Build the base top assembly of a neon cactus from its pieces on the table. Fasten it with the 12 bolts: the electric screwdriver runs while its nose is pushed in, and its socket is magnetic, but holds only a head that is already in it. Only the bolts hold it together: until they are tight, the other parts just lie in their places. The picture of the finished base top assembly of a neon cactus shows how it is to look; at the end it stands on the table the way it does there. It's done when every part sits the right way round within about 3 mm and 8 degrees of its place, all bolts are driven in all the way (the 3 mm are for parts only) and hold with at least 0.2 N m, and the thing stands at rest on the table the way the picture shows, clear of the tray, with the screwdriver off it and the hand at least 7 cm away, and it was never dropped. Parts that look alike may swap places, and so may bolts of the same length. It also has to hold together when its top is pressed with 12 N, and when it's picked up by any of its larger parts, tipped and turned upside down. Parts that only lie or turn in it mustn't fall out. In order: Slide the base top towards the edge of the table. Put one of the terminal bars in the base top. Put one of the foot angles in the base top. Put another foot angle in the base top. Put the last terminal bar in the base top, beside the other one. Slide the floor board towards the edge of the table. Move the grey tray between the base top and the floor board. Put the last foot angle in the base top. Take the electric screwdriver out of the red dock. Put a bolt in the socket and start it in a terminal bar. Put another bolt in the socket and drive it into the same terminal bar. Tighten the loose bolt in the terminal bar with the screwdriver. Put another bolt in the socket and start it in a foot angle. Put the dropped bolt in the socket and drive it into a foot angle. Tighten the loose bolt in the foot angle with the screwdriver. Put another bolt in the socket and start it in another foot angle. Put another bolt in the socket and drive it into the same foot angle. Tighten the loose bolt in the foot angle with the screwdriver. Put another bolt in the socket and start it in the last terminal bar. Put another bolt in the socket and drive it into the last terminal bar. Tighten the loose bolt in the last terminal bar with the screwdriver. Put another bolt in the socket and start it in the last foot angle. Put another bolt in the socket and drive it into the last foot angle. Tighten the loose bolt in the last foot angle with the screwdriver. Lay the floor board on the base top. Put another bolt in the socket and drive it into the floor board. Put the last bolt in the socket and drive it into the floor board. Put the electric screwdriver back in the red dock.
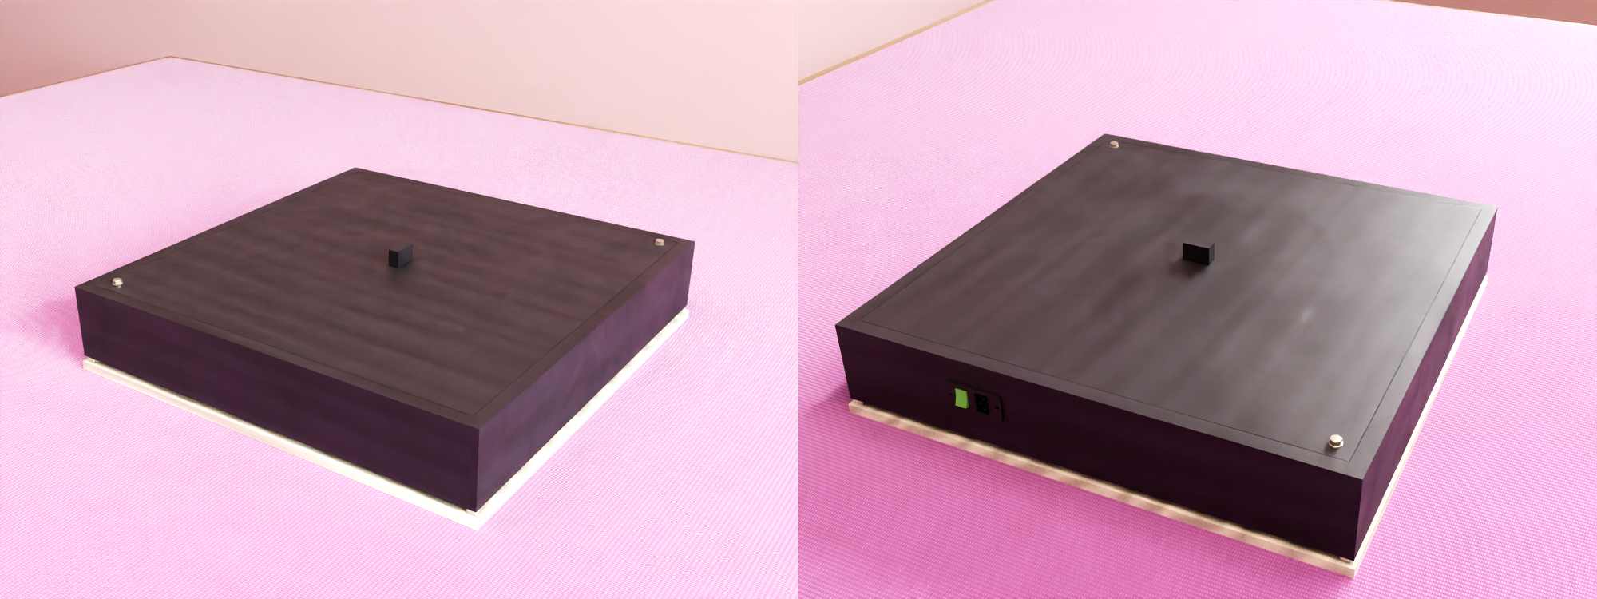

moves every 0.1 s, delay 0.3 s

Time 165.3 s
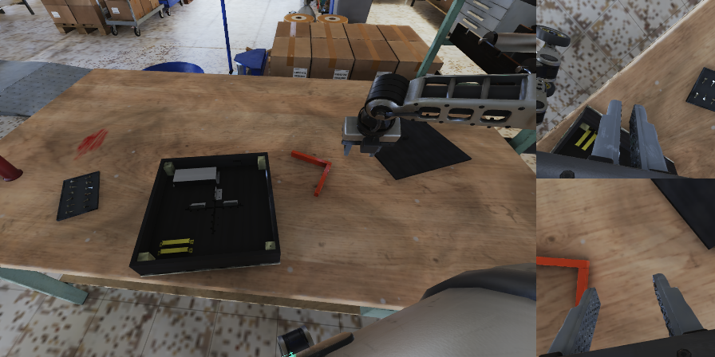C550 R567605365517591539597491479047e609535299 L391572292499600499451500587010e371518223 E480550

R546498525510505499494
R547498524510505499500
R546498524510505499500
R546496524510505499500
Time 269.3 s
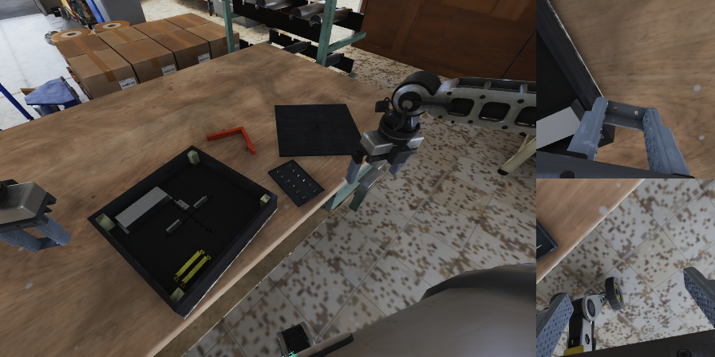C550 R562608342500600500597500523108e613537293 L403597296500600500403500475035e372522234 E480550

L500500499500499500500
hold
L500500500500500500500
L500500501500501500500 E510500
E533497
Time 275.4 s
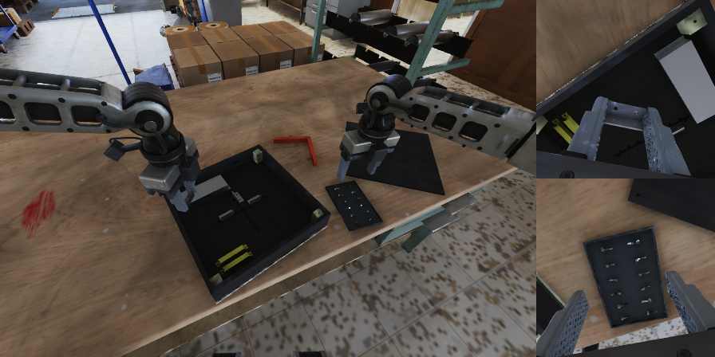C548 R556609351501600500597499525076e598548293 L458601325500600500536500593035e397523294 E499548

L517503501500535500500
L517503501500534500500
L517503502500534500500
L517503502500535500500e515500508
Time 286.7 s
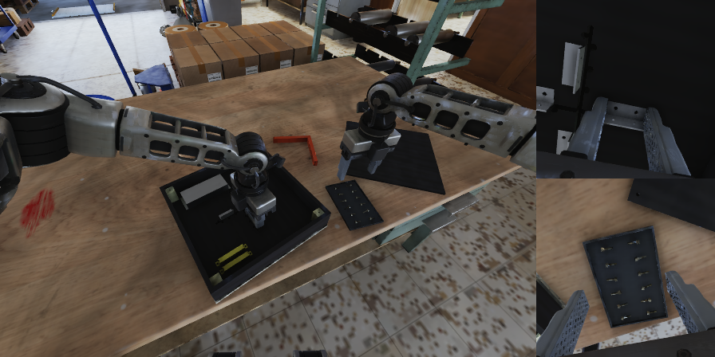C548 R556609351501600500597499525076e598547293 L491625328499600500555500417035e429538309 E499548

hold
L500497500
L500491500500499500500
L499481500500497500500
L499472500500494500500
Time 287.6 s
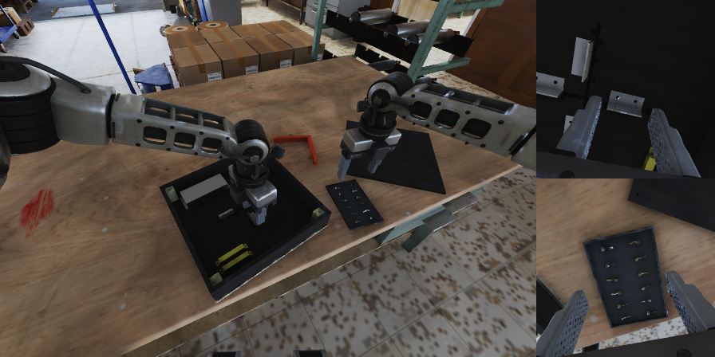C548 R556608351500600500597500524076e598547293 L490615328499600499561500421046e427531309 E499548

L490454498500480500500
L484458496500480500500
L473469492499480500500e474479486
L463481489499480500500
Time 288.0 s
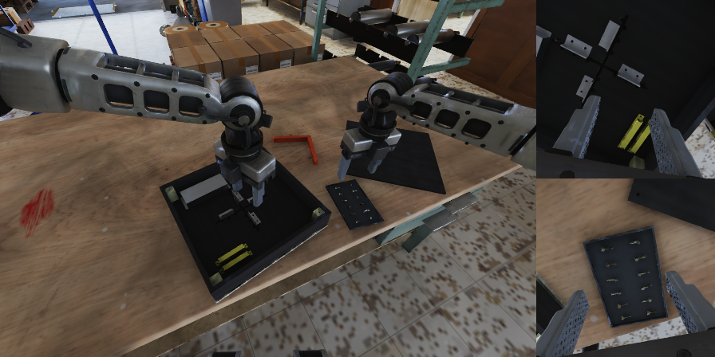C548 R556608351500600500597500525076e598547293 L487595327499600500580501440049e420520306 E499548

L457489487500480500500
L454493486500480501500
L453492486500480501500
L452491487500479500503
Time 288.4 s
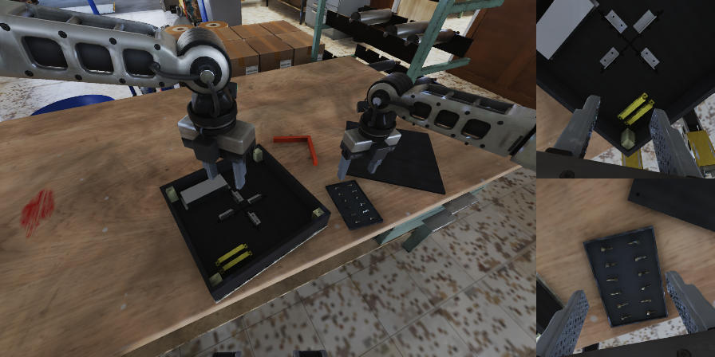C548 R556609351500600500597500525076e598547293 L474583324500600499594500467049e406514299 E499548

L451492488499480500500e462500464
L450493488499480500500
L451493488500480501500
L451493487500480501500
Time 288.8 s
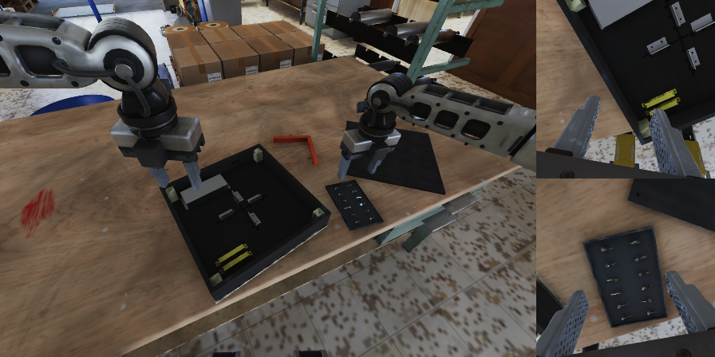C548 R556609351500600500597500525076e598547293 L454580318500600500600500497052e389514285 E499548

L451492486500480500500
L451491485500480500500
L451490486500480501500
L452490487499480501500
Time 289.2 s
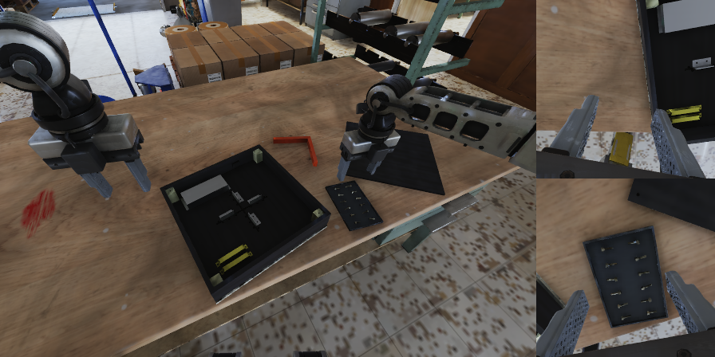C548 R556609351500600500597500525076e598547293 L430577313500600500595500530052e375519266 E499548

L452491487499480500500
L451493487500480500504
L451493487500480501500
L452491486500480501500
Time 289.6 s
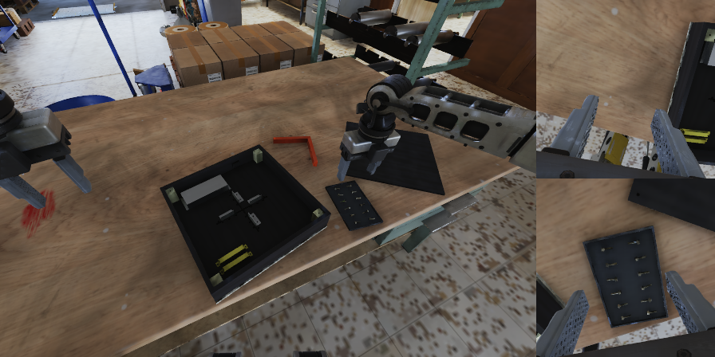C548 R556609351500600500597500525076e598547293 L412573308500600499585500553052e369526248 E499548

L452490487500479501500e500516477
L451490488500479501500
L451491489500480500500
L452491489500480500500
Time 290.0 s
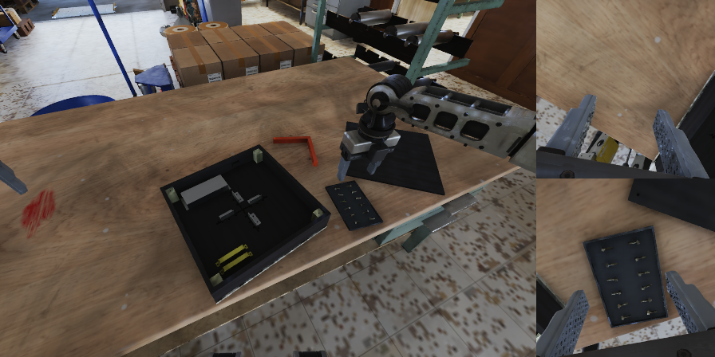C548 R556609351500600500597500525076e598547293 L389569302500600500562500579056e368533235 E499548

L452492488499480501500e501508492
L451494487499481501500
L451496487500485501500
L451499487500489501500
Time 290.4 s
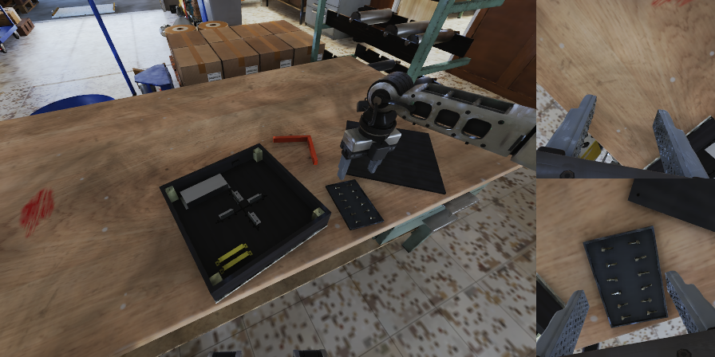C548 R556608351500600500597500525076e598547293 L371565298501600500539500592056e368536230 E499548

L451502487500493501500
L452505487
L454507487
L457508488
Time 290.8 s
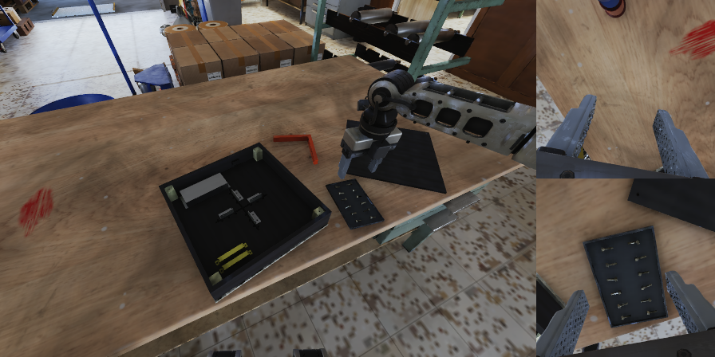C548 R556607351500600500597500525076e598546293 L347563292501600500518500598056e368536228 E499548

L466507492
L478505496
L489502499
L496500500
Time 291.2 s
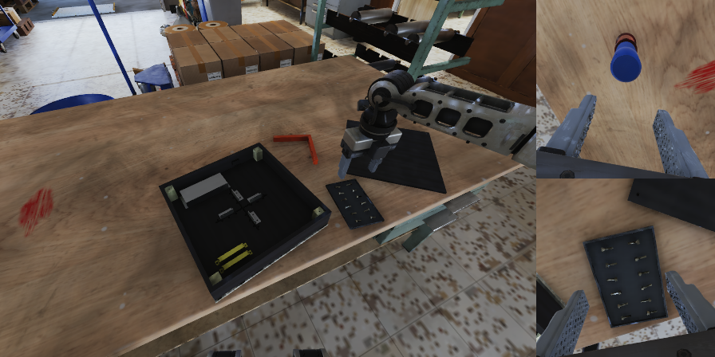C548 R556607351500600500597500525076e598546293 L331566287501600500517500598056e368535230 E499548

hold
hold
hold
hold
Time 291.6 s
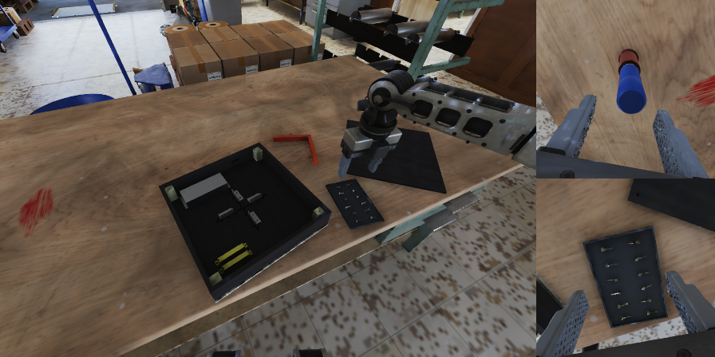C548 R556607351501600500597499525076e598546293 L327566286500600500518500598056e368534230 E499548

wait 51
L499501501
L498504502
L497510503
L497517503
L498523502
L499527501
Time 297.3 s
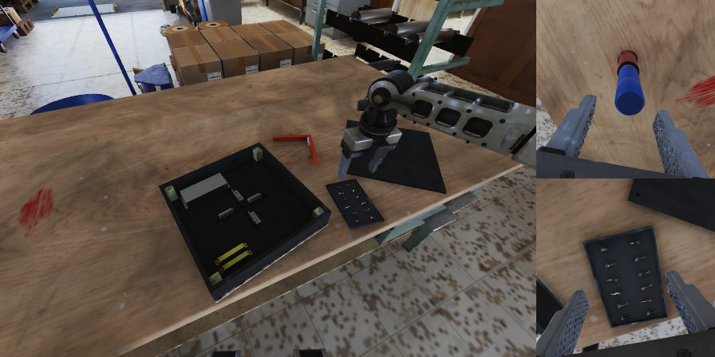C548 R556607351500600500597500525076e598546293 L326568287500600500518500598056e368534231 E499548

L500529500
L500529499
L501525499
L501520500
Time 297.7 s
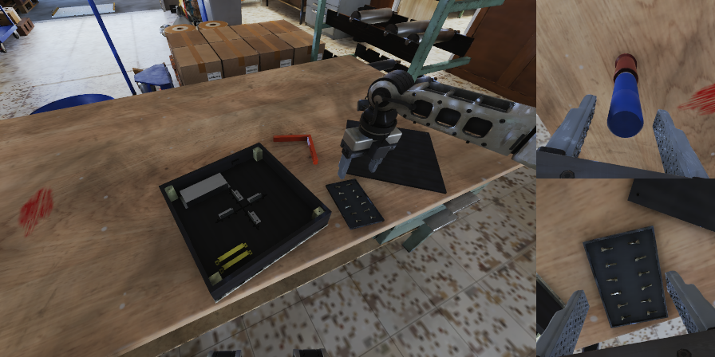C548 R556607351500600500597499525076e598546293 L326578288500600499518501598056e368535229 E499548

L501514501
L500508500
L500504500
hold
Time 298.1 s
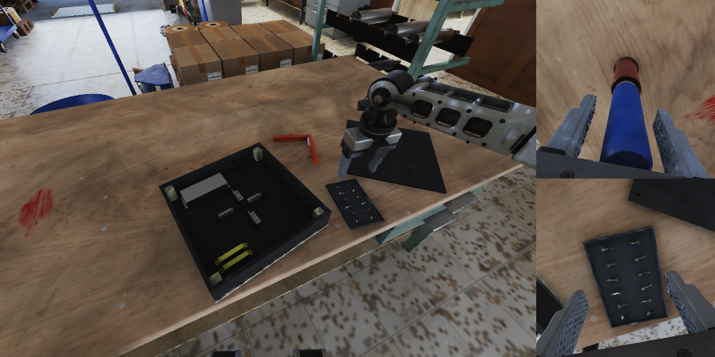C548 R556607351500600500597499525076e598546293 L326589287500600500518500598056e368535228 E499548

L500500500
L500499500500500500460
L500500500500500500460
L500500500500500500460
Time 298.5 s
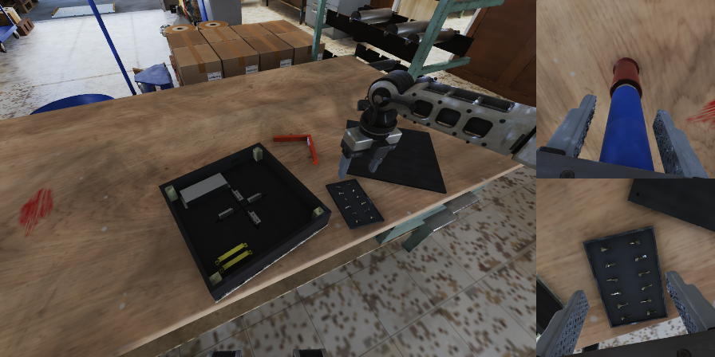C548 R556607351501600500597499525076e598546293 L326590287500600500518500598056e368535228 E499548

L500500499500500500469
hold
L500499499
L500496500
L499489500
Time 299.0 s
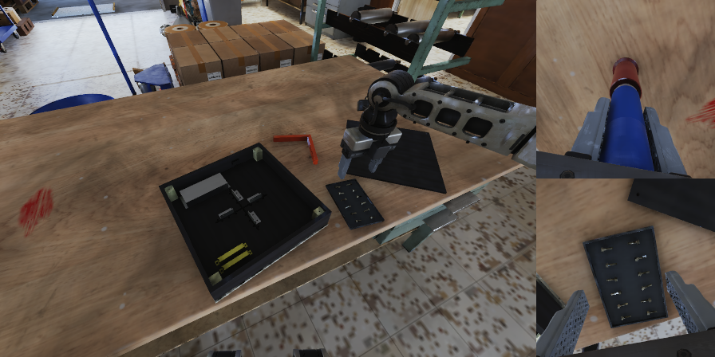C548 R556607351500600500597499525076e598546293 L326589287500600500518500598032e368535228 E499548

L500480499
L500471500
L499465500
L499462501
L500461500
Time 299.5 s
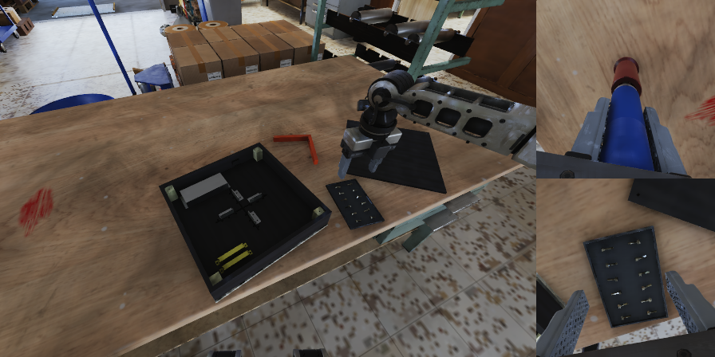C548 R556607351501600500597499525076e599546293 L326584287500600500518500598032e368535228 E499548

L501461501
L501462501
L501468501
L500477500
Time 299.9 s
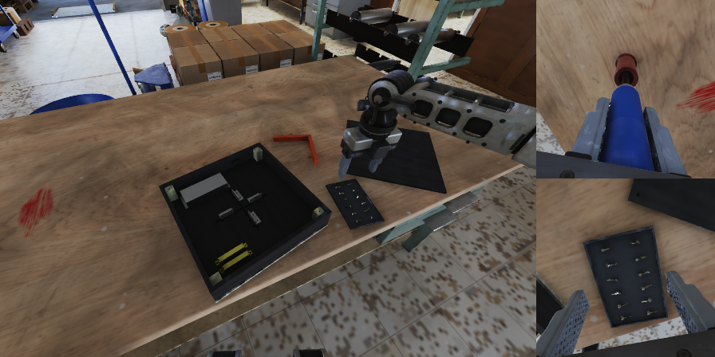C548 R556607351501600500597499525076e599546293 L326568287500600500518500598031e368533232 E499548

L500488500
L500495501
hold
hold
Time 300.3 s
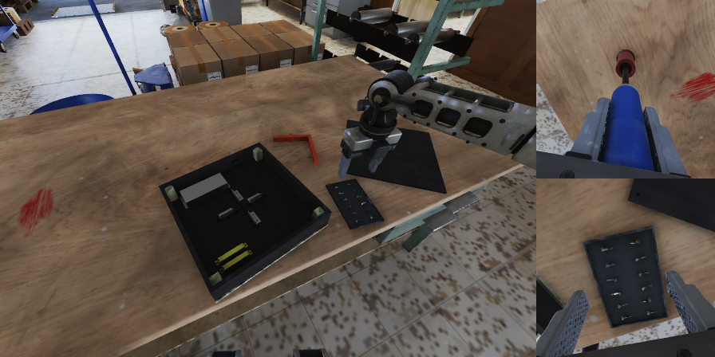C548 R556607351501600500597499525076e599546293 L326556287500600500518500598031e368531236 E499548

hold
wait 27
R500501499500497501500 L504499500500501500500
R501501496500492501500 L511499500500502500500
R502502491500485500488 L523499501500504500500e501500485
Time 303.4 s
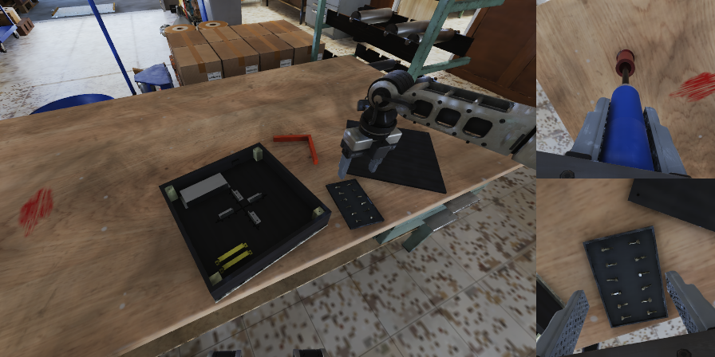C548 R556607351500600500597500525076e599546293 L326556288500600500518500598031e368530236 E499548

R501504486500477500500 L536500502500506500500
R502505484500471500490 L545500502500508500500
R503506482500468500500 L549500503500508499500
R503505482500468500490 L551498504500508499500e502499487
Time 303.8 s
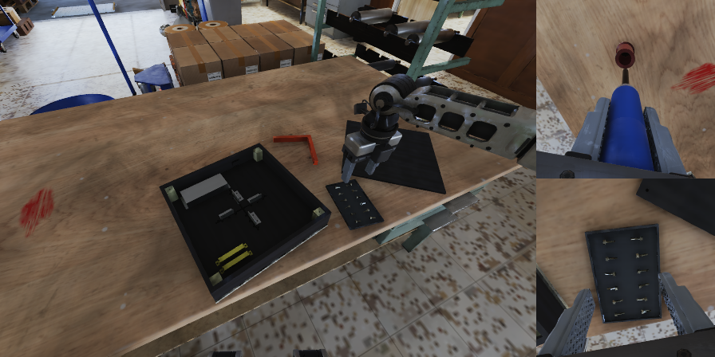C548 R556610346500600500587500549053e601547291 L337558288499600500525500597031e368533230 E499548

R501505482500468500500e510503491 L552498504500508499500
R501505483500468500490 L552498504500509499500e501492492
R502506482499468500500e510503491 L552499504499509499500e501488494
R502504483500468500490 L552497504500509500500
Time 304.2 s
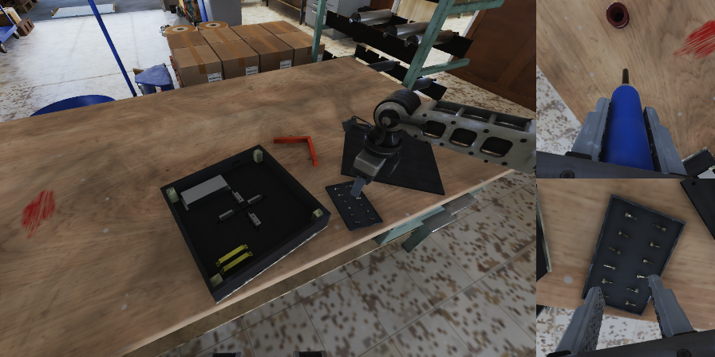C548 R557612339500600501554499584033e605546287 L359557289499600500537500593031e368533225 E499548

R503507481499468500500 L552499503500509500500
R502504484500468500490 L551496504501509499500
R503508485500468500500 L549499504500508499500
R502512490500470500495 L549499504500508499500
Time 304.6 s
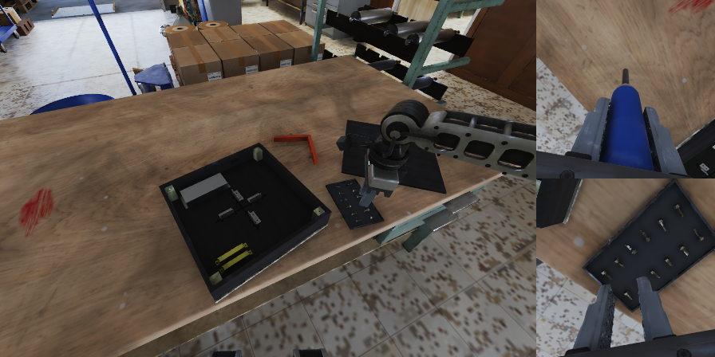C548 R558613331500600500510500599013e609547283 L380556290499600500549501587031e368529224 E499548

R501520494499475500500 L550499505500509499500
R500523497500483500500 L551499506500509499500
R500521499500492500500 L551499506500508500500
R499513501500497500500 L551499505500508500500
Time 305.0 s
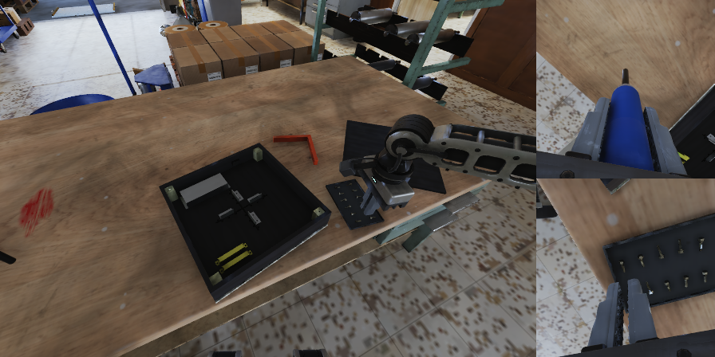C548 R558618328500600500473500596007e611548280 L399556291500600500558500582031e368529232 E499548

R500506501 L551499505500509499500
L550498505500509499500
L550498505500509500500
L551500505500508500500e520494553
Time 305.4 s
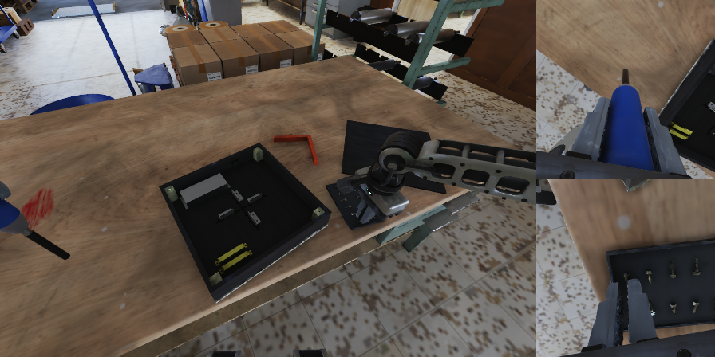C548 R558625327500600500465500594007e609550281 L420556293500600500567500574031e369529250 E499548

Re501498501 L551501504500508499500e524488549
L549499504500508499500e526482544
L549498504500509499500
L549499504500509500500e535481540
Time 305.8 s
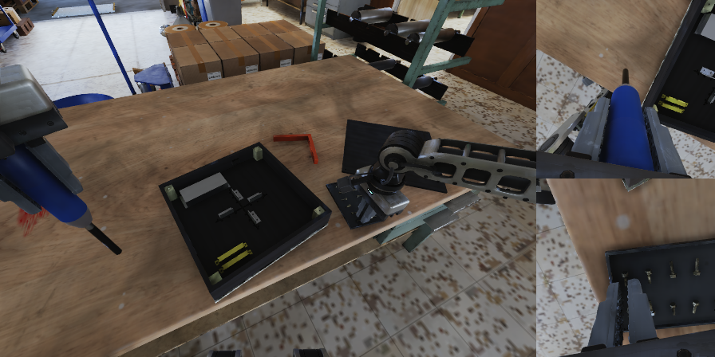C548 R558623327500600500465500594007e610550281 L444555294499600500577501564031e378526273 E499548

L550499504500509500500e538478536
L550498504500508499500
L550498504500508499500
L550499505500508499500
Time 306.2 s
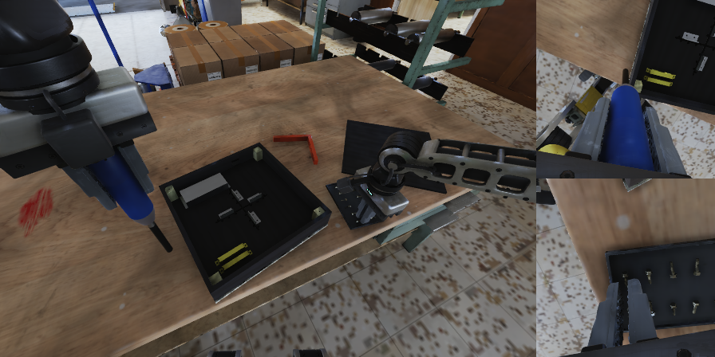C548 R558624327500600500465500594007e610549281 L462556295499600499584501554031e393518290 E499548

L550498505501508499500e548490523
L550498504501509499500
L549498504500509499500
L541498503500507500500
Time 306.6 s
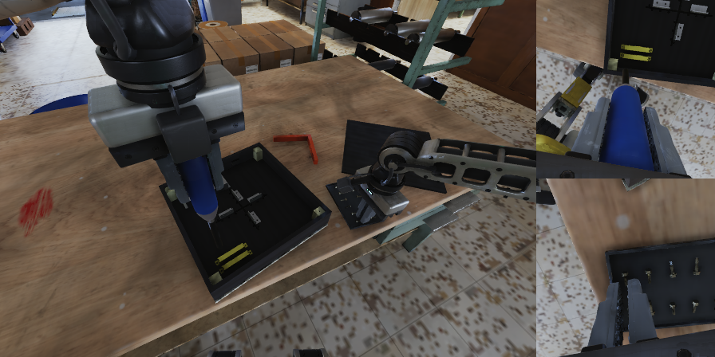C548 R558624327500600500466500594007e610549281 L486556297499600500590501543031e413514302 E499548

L529499503500505500500
L516499502
L506499501500501499500
hold
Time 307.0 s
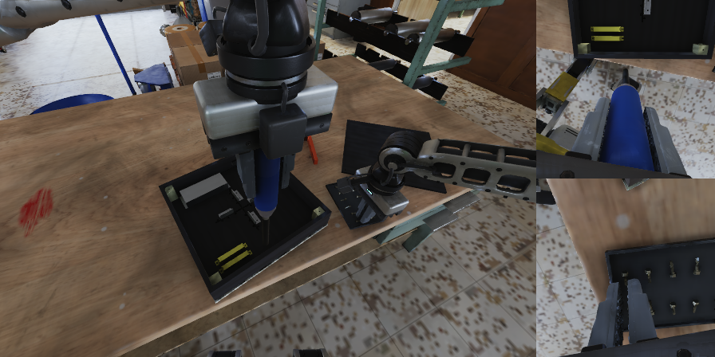C548 R558624327500600500466500594007e609549281 L501556298499600499594501534031e430512307 E499548

hold
hold
hold
hold
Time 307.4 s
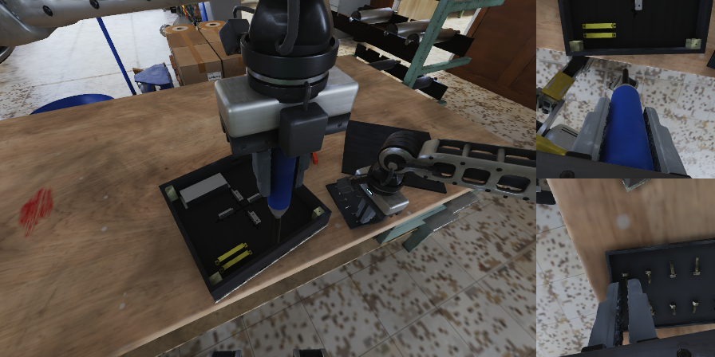C548 R558624327500600500466500594007e610549281 L502556298500600500594500533031e432512307 E499548

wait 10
R500501500500501500500
R500502500500504500500
R501503500500507500500
R501505500500510500500
R501506500500510500500
R500506501500506501500
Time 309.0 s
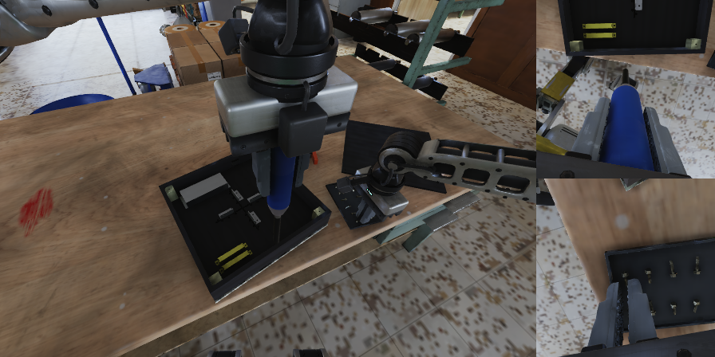C548 R558625327500600500471500596007e609549281 L502556298500600500594500533031e432512307 E499548

R500504501
R500504501500501500500
hold
R500505500500500500503
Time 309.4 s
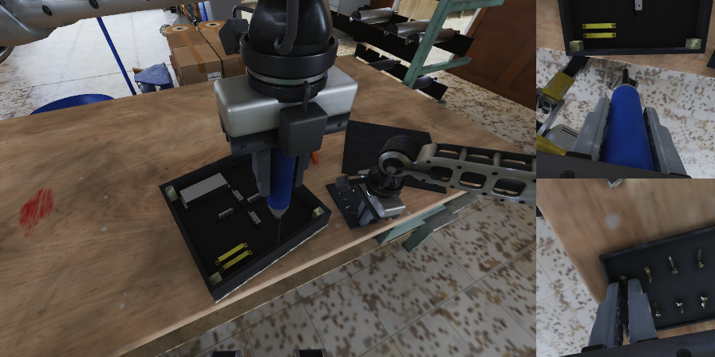C548 R559627328500600500480500598007e609550281 L502556298500600500594500533031e432512307 E499548

R500504500501500500503 L501499501
hold
R500504499500500500496
hold
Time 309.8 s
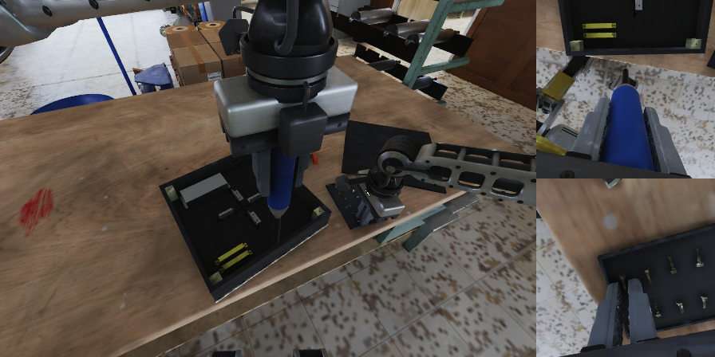C548 R559627328500600500481500598010e609551281 L502556298500600500594500533031e432512307 E499548

hold
hold
hold
hold
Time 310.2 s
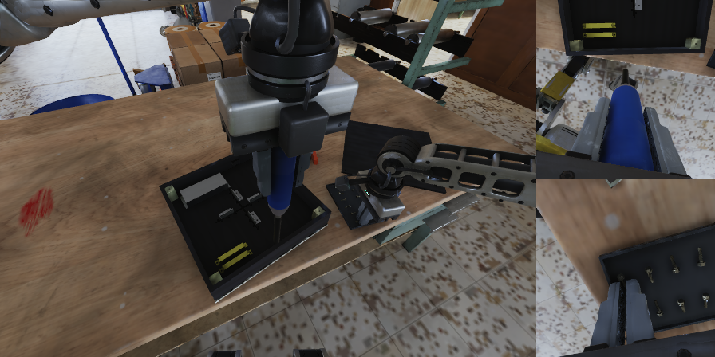C548 R559627328500600499481501598004e609551281 L502556298500600500594500533031e432512307 E499548

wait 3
R499504502501499501506
hold
hold
R500504499500500500500
hold
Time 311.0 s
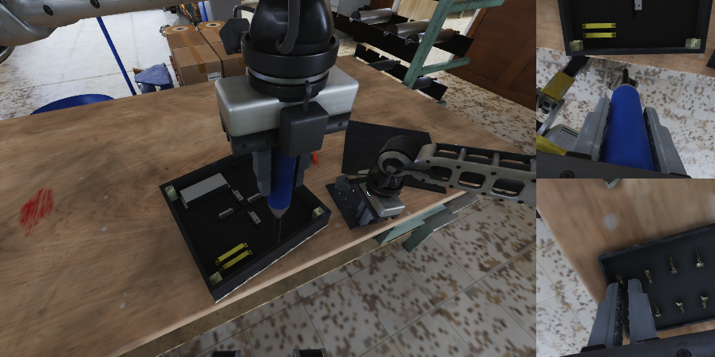C548 R559627328500600500480500598010e609551281 L502556298500600500594500533031e432512307 E499548

R500502499
R500499500
R501494500
R501487500501500500529
R503480501
R505479501500500500526
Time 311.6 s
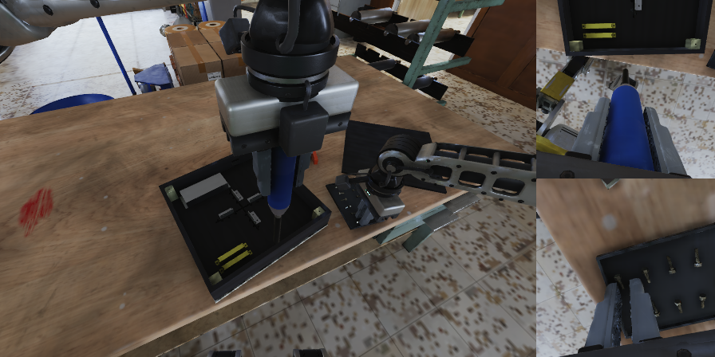C548 R559626328500600500481500598010e609550281 L502556298500600499594500533031e432512307 E499548

R504482500
R503488500
R502494500
hold
